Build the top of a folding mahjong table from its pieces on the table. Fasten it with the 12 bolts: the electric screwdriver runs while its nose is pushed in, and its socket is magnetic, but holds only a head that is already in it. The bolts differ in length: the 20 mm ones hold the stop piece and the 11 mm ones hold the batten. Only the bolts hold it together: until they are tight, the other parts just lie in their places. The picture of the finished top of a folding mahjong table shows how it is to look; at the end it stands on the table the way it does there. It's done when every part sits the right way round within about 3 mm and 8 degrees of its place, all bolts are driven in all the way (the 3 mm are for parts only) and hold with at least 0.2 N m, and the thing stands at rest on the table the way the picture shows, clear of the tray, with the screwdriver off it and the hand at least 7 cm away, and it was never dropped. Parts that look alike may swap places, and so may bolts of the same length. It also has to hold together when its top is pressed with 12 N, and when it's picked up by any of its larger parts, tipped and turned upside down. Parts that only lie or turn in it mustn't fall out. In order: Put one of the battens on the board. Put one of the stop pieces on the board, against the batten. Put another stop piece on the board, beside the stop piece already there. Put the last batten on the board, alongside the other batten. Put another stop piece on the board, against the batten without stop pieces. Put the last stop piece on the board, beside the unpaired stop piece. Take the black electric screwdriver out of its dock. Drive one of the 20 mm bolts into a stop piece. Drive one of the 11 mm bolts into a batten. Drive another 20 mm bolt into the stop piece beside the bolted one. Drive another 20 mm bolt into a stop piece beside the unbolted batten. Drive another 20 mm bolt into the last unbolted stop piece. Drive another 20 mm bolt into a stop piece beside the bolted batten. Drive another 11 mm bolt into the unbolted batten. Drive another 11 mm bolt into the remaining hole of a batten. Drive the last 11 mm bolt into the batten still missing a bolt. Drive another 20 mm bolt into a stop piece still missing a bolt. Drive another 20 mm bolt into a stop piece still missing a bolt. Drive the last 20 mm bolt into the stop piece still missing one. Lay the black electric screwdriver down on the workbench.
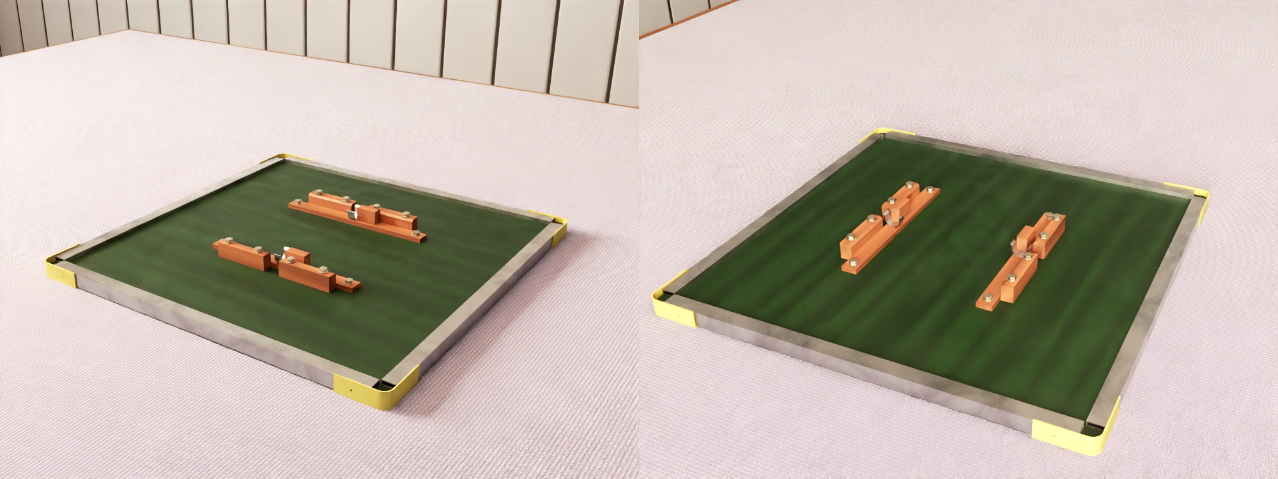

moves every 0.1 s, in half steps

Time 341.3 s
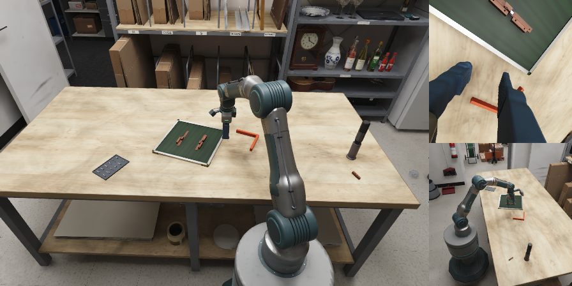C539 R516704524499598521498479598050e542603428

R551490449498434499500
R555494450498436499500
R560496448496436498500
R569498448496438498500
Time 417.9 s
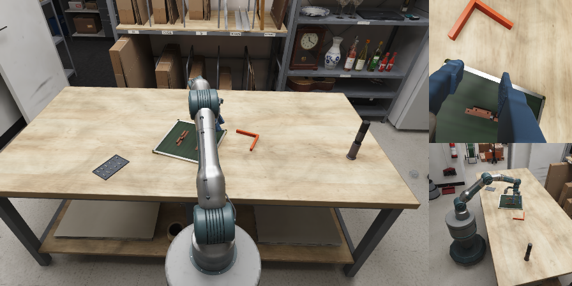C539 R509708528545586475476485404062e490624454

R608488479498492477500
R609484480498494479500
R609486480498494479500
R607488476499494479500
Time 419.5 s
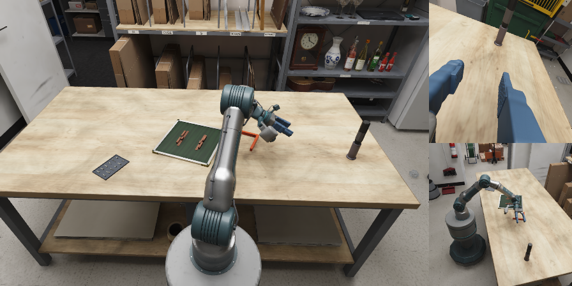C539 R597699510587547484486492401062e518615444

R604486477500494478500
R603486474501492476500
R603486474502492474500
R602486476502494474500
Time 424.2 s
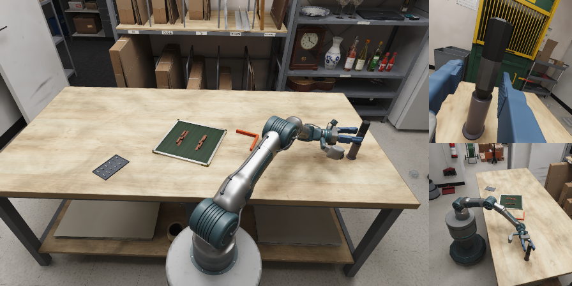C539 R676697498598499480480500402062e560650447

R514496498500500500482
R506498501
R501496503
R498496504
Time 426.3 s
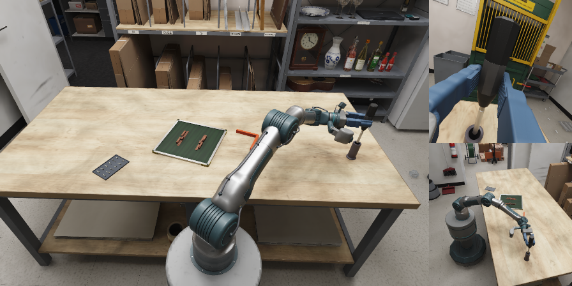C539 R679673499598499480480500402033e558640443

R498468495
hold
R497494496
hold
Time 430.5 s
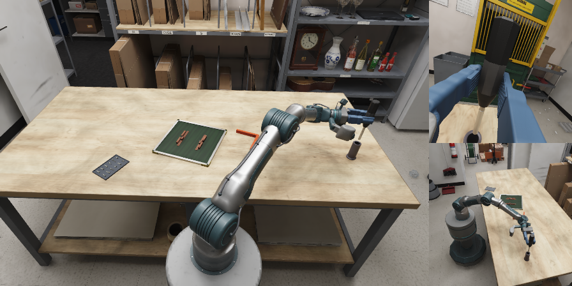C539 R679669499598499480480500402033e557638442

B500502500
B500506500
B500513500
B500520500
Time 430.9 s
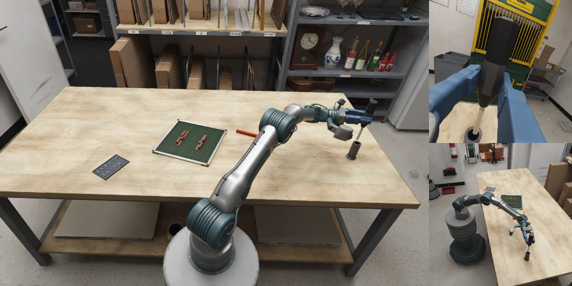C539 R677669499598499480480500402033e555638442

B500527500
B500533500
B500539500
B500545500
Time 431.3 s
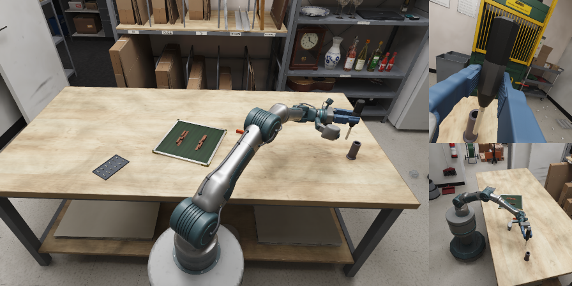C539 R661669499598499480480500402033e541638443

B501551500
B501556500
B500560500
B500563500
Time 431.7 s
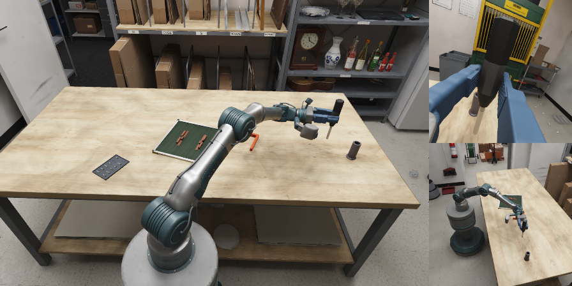C539 R640669500598499480480500402033e518638443

B500567500
B501570500
B500573500
B500574500
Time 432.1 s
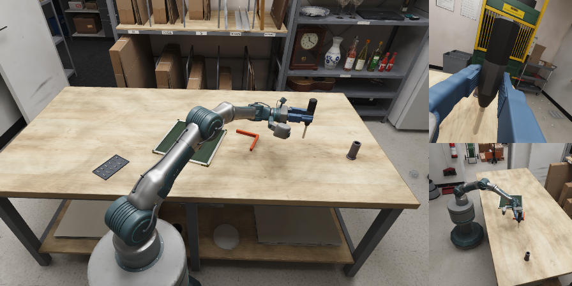C539 R607669501598499480480500402033e489638444

B500575500
B501576500
B501576500
B500575500
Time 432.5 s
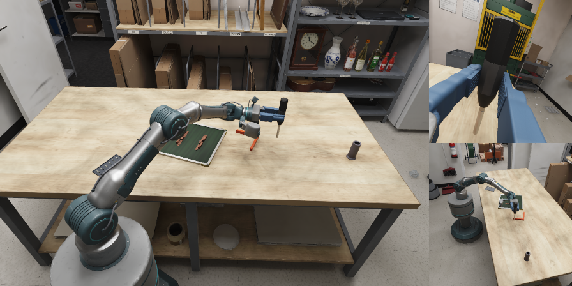C539 R575669502598499480480500402033e458638446

B500573500
B500572500
B501569500
B501566500
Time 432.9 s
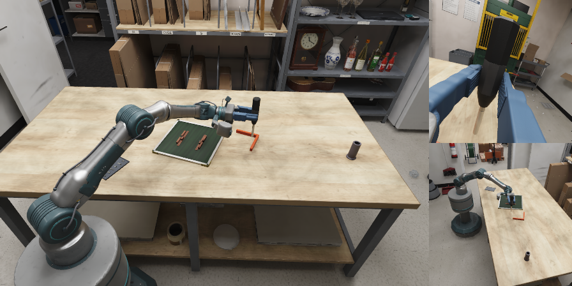C539 R545669503598499480480500402033e427638446

B501562499
B500557499
B500552500
B500548500
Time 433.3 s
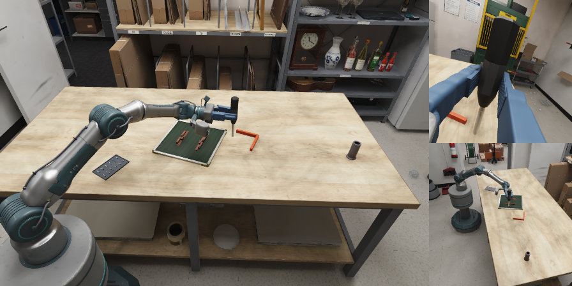C539 R525669503598499480480500402033e403638447

B500543500
B500536500
B500529500
B500523500
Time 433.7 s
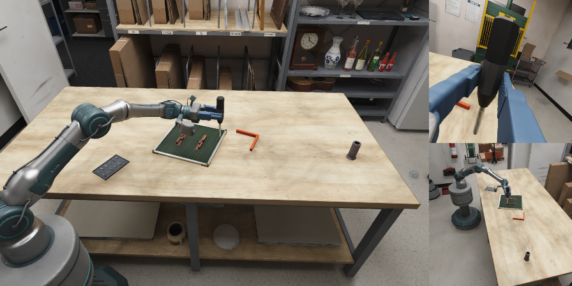C539 R508669504598499480480500402033e387638448

B500517500
B500510500
hold
hold
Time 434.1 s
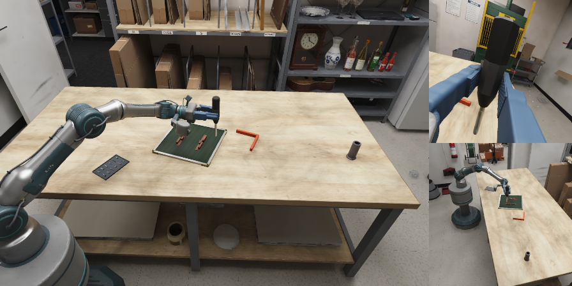C539 R504669504598499480480500402033e383638448

hold
hold
hold
hold
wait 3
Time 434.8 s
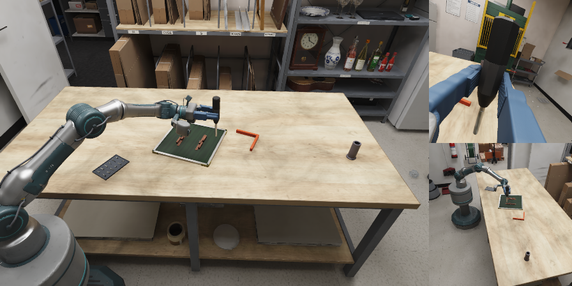C539 R504669504598499480480500402033e383638448

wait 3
R495490497
R489480495501500503500
R480476487503502508500
R470484480505506516500
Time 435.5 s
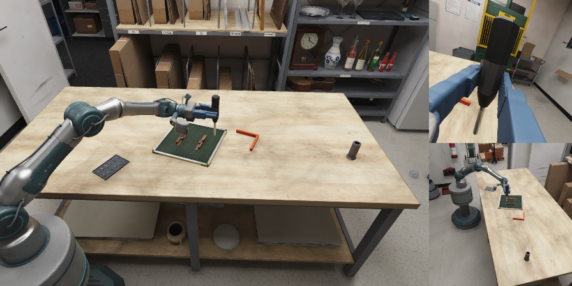C539 R502667503598501479479500402033e381635447

R460502473507508526500
R447512468509510531500
R433518459510512534500
R421522453510512534500
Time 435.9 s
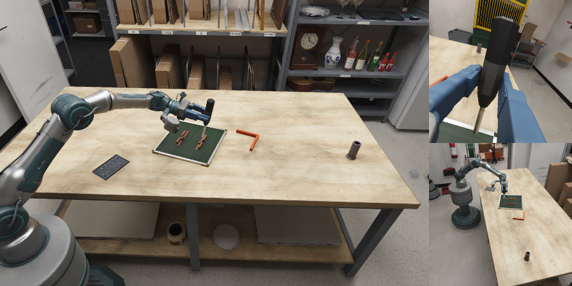C539 R492670497594523474473500404033e375624443

R413526451510510532500
R405528449510510530500
R402528450510510528500
R403528453509510527500
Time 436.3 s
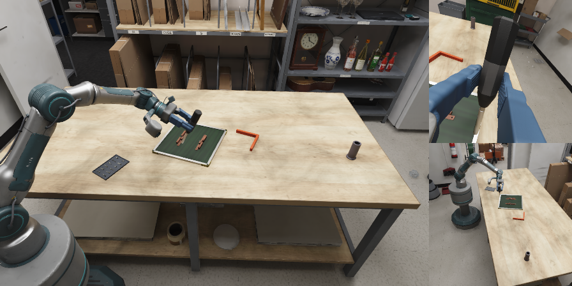C539 R473676487585544470467500406033e366611435

R404528455510510525500
R402528459508510524500
R402526459509508522500
R402528459511508523500
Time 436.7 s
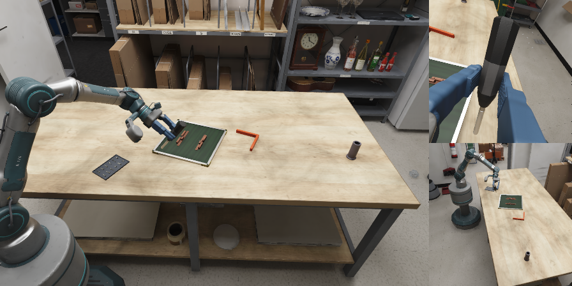C539 R453683478574559469462499408033e357602427

R402530459511508523500
R402532459511508523500
R403536457510510525500
R403538457511510526500
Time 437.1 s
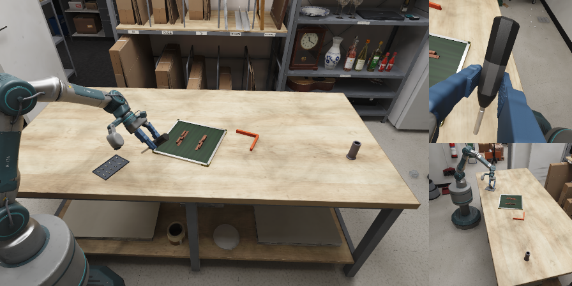C539 R433690470562573470457500410033e349595419

R405540458513510527500
R405542458513510527500
R410544461515510528500
R420542463515510528500
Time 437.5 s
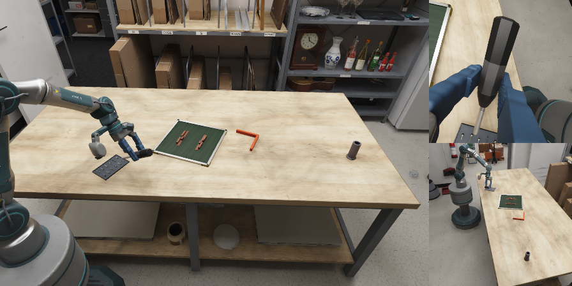C539 R414700461545586474451499413033e344591411

R433536468513508522500
R445532476510506516500
R456526484505504512500
R473520491504502506500
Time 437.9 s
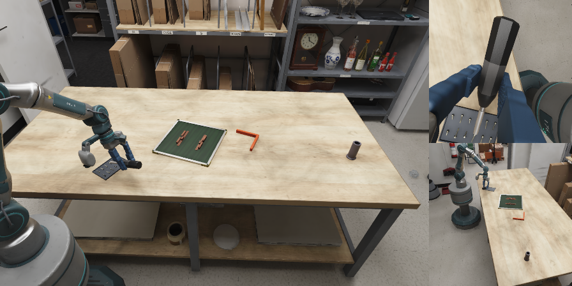C539 R402707456532592479447499415033e342589406

R486512493
R493504496
R496498498
hold
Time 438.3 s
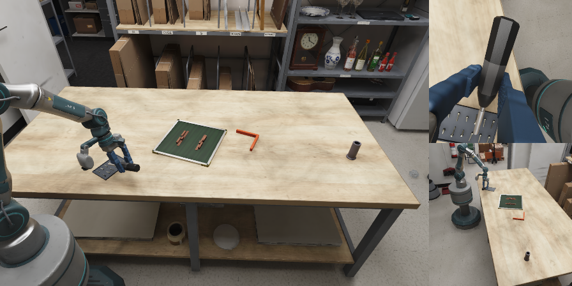C539 R401710456531593480447499415033e342589407

hold
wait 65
R496492498504500497500
R496492498507502495500
R493500496513502488500
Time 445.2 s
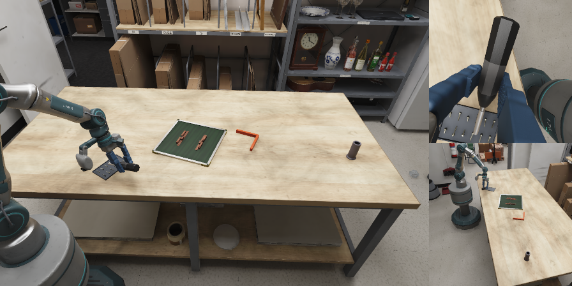C539 R401709456533593482447503416033e341589405

R490510497519500485500
R487518498523500482500
R487520500522502484500
R486522502517502489500
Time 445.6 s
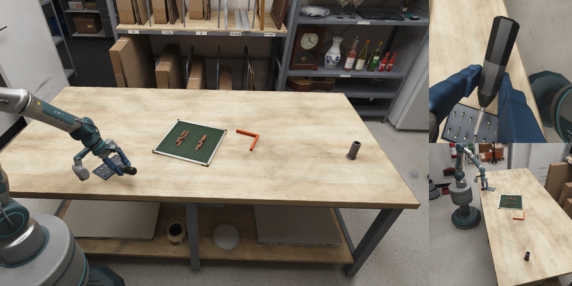C539 R399714456543590494447520417033e338587402

R487518504511500492500
R487516503506500496500
R489512503
R492506503
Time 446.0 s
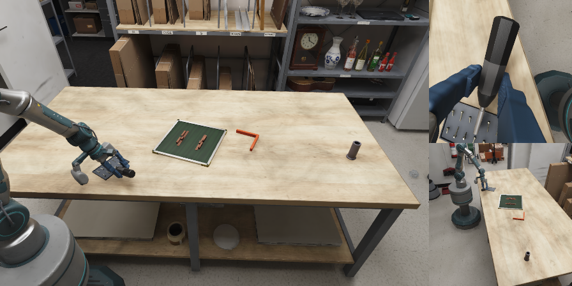C539 R396718457546589499448526419033e338588404

hold
hold
hold
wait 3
R499496497501500498500
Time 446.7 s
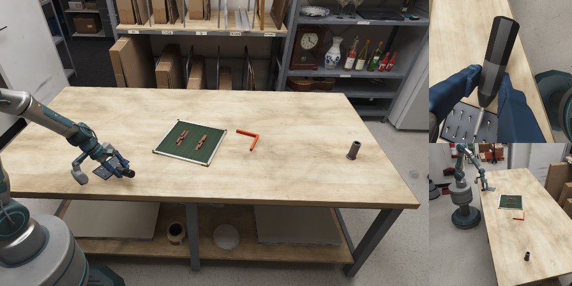C539 R396718457546589499448526419033e338588404

hold
hold
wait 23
R495500502
R488508505
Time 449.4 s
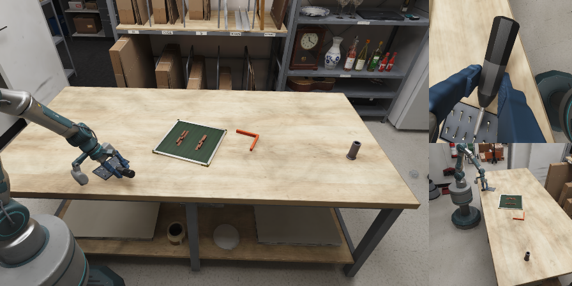C539 R396719457547589499448527419033e338588404

R485510508
R487508507
R492504503
hold
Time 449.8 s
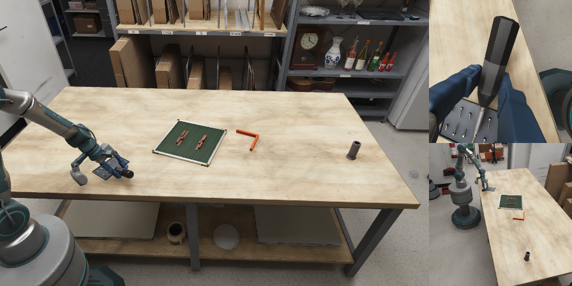C539 R394721459546589500448527419033e338589406

hold
hold
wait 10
R497496501
R492494503
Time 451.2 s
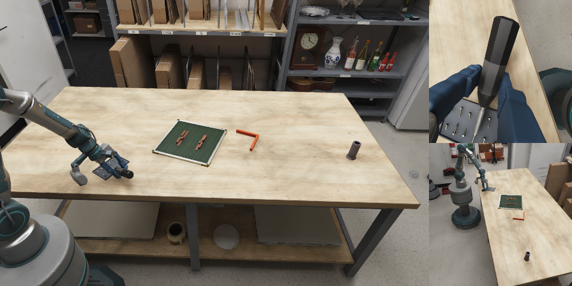C539 R394721459546589500448527419033e338589406

R491494504
hold
R498496499
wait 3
R498498504498498499500
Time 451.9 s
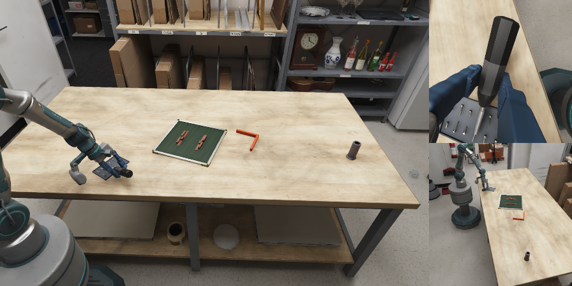C539 R393721460546589500448527419033e338589407

R497498510498496499500
R496498512499496497500
R495498509499496497500
R493498505499496497500
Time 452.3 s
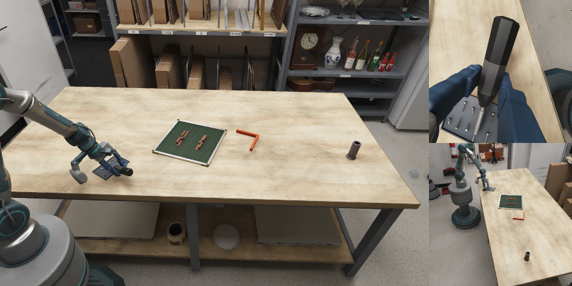C539 R392721462546589501450527417033e338589408

R493496505
R495496502493502501500
R496496503488504505500
R503496504491498504500
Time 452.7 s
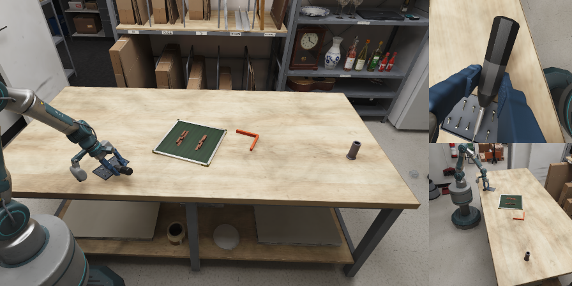C539 R392721463543590497449521417033e338589409

R511496505495490502500
R511494501491494504500
R506490496483504507500
R503490495481508511500
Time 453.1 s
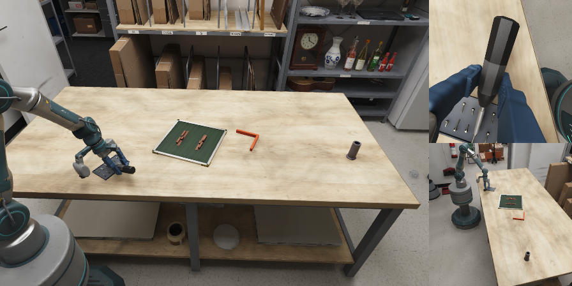C539 R393720463539592489449512415033e340590411

R501490494481508511500
R501494494487506507500
R500500496
hold
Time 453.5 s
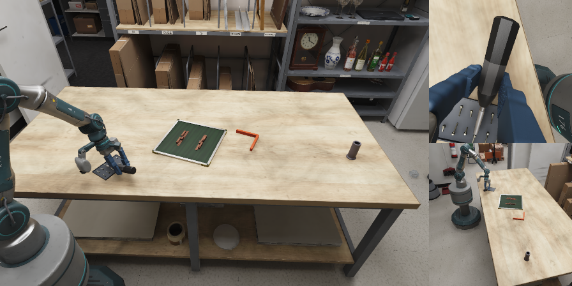C539 R394720462533593482446503416033e342592415

hold
R497498496498500499500
hold
hold
R498496499
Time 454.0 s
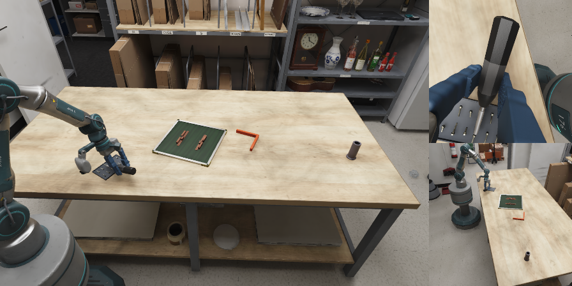C539 R394720462532593482446503416033e343592415

hold
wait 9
R497496501
R493496505
R491496504
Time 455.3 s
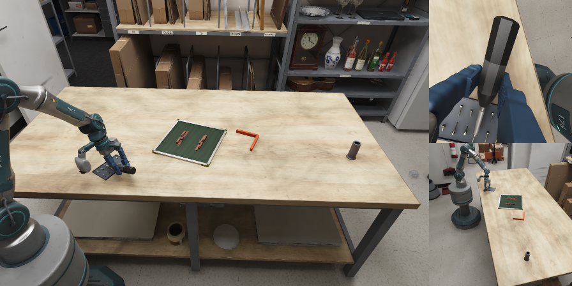C539 R393720463532593482446502416033e342592415

hold
hold
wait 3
R498498499
R496498500
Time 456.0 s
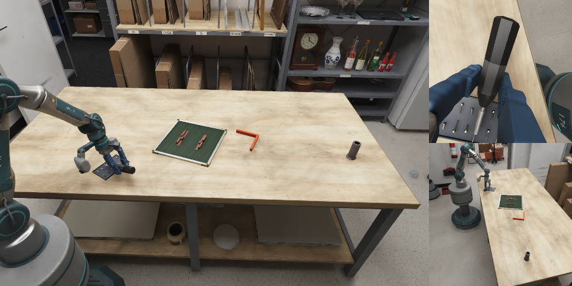C539 R392720463532593482446502416033e342592415

R495498502
R494496504
R494496504494502499500
R495496502489504503500
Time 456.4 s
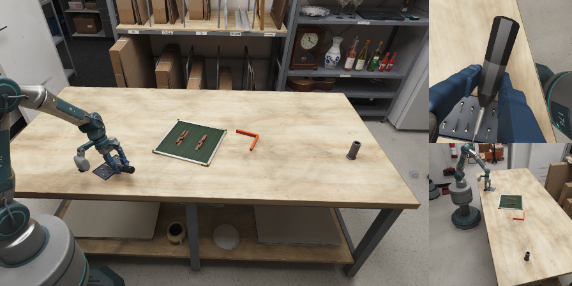C539 R392720464532593479445500417033e342593416

R497496501491504504500
R501496498495502502500
R503494495491504504500
R502492492482508509500
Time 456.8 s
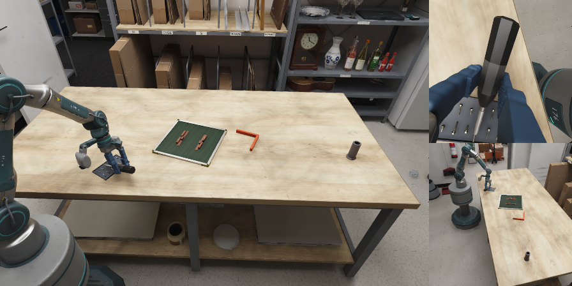C539 R392720463526592472442492419033e344594419

R503490495478510511500
R501490494481508511500
R501494494489506508500
R500498496496502503500
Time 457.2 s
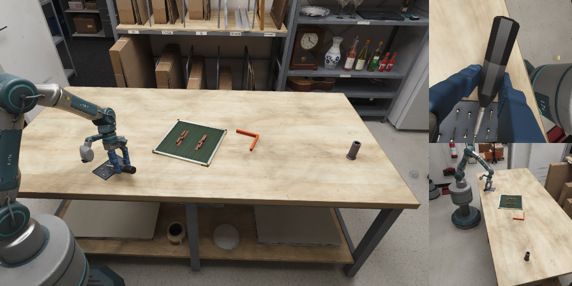C539 R393719462518590460439478424033e348598424

hold
hold
hold
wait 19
R495496502
